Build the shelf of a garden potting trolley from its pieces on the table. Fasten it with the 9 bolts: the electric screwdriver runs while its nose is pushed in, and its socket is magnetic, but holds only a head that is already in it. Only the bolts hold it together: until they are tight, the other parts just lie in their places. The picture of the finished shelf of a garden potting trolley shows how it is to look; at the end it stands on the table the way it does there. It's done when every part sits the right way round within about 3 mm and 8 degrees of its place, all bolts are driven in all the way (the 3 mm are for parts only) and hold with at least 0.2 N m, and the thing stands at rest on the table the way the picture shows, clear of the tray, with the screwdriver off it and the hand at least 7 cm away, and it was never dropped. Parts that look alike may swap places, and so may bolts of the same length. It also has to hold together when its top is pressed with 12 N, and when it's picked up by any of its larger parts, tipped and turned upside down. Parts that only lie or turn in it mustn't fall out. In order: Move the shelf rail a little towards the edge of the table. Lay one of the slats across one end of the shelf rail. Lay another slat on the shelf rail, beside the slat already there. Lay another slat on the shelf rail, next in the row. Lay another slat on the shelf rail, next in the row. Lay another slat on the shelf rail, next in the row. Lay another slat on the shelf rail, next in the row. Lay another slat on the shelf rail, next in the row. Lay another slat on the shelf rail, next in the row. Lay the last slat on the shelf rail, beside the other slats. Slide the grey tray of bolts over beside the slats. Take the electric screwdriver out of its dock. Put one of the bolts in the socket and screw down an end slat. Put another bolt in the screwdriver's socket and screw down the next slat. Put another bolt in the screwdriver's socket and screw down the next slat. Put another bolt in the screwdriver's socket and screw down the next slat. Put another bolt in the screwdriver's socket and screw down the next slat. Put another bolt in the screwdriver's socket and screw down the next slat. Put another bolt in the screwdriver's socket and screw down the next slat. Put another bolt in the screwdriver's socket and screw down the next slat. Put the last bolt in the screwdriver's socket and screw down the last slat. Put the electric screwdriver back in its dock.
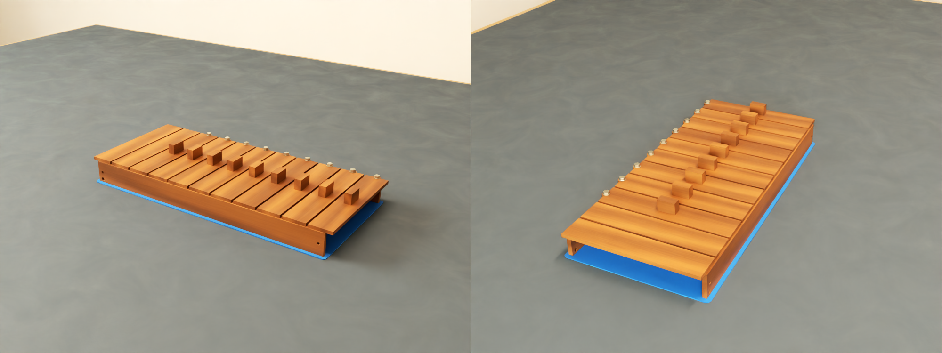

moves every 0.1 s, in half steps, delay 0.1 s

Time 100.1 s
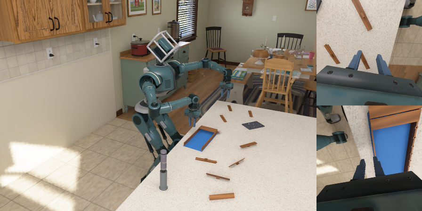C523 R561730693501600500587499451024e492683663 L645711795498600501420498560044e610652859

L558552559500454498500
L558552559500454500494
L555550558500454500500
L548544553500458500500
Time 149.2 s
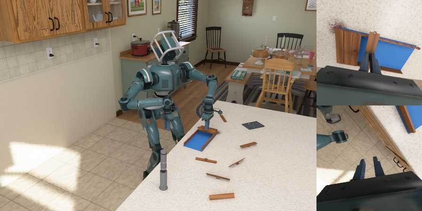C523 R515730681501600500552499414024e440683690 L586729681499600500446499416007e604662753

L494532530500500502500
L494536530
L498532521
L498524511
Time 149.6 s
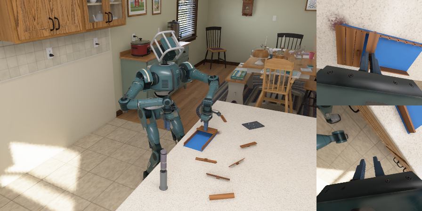C523 R515730681501600500552499414024e440683690 L585735686498600500446499416007e608663756

L499518504
L500514500
L500510500
hold
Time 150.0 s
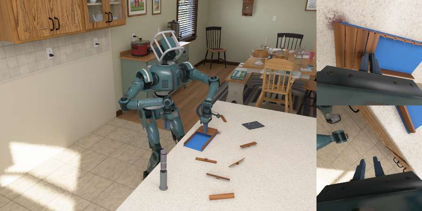C523 R515730681501600500552499414024e440683690 L585739687498600500446499416007e609665756

L500502500
hold
hold
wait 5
L498502502e500492498
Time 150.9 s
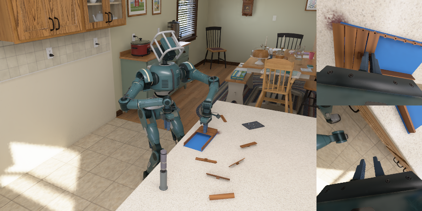C523 R515730681501600500552499414024e440683690 L585739687499600500446499416007e609666756

Re500500500
L498500502
hold
hold
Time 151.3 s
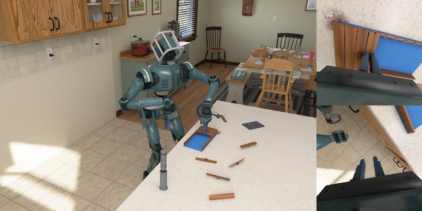C523 R515730681501600499552499414024e440683690 L584739688498600500446499416007e609664756

hold
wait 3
L500500500500500500514
L500500500500500500510
hold
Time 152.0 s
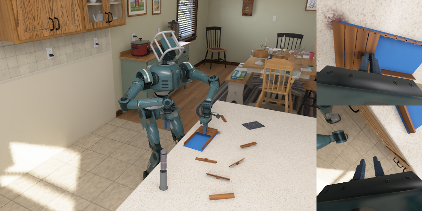C523 R515730681501600500552499414024e440683690 L584739688498600500446499416011e609664756

hold
L500498500
L500490500
L500478500
L503462497
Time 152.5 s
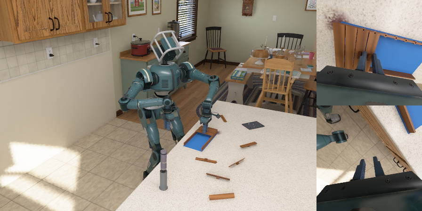C523 R515730681501600500552499414024e440683690 L584739688498600500446499416017e609663756

L507452494
L509456492
L509470494
L505484497
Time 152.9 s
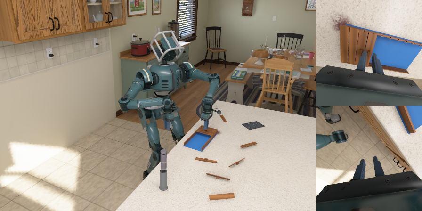C523 R515730681501600500552499414024e440683690 L586730687498600500446499416017e609659757

hold
hold
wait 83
B500499502
B499496507
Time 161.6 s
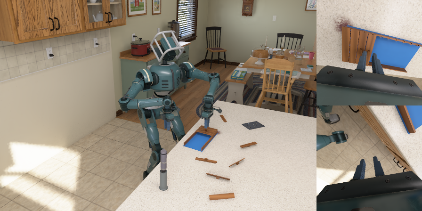C523 R515730681501600500552499414024e440683690 L586728686498600500446499416017e610658757

B499493513
B498489520
B498486526
B498483531
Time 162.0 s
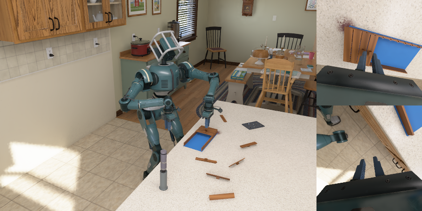C523 R516730681501600500555499416024e442683687 L588728688498600500449499414017e609658759

B497480537
B497477542
B497475548
B497472552
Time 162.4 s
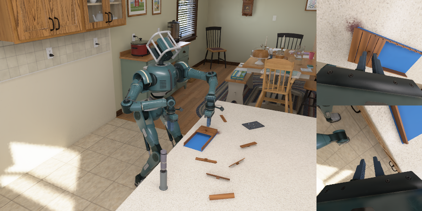C523 R521730679501600500563499422024e446683677 L592728694498600499458499409017e605658766

B496470556
B496467561
B496466564
B496463568
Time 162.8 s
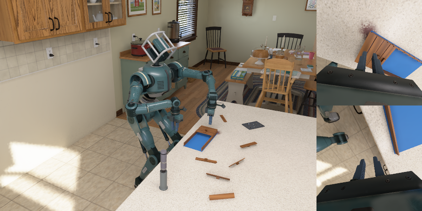C523 R529730677501600500575499433024e456683663 L596728703499600499473499404017e598658777

B496462571
B496461573
B496460574
B495459576
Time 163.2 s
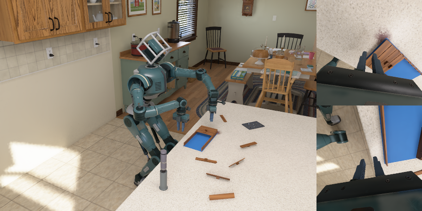C523 R540730676501600500587499450024e471683648 L601728715499600499494499400017e587658788

B495459577
B496458577
B496459576
B496459576
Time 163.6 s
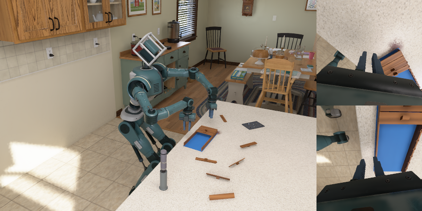C523 R552730678501600500596499470024e490683635 L602728730499600499516499401017e572658797

B496460575
B496460574
B496462571
B496464568
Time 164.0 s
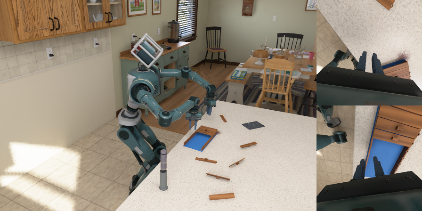C523 R563730682501600500600499492024e512683627 L600728744499600498537499407017e557658803

B496465565
B496467561
B496469557
B496472553
